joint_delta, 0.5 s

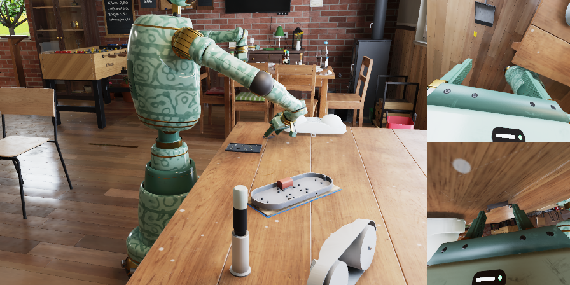R joints 65 40 -90 71 143 -69 100, 464 -160 27, -20 68 -71, -96 -28 0, 58. L joints 92 53 -83 110 116 -108 69, 488 249 248, 15 0 -99, -37 -93 -5, 110. Torso joints 332. Base. Camera -270 -1648 542, 27 91 -32, 96 -29 -2

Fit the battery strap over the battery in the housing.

R490485500492490515496500
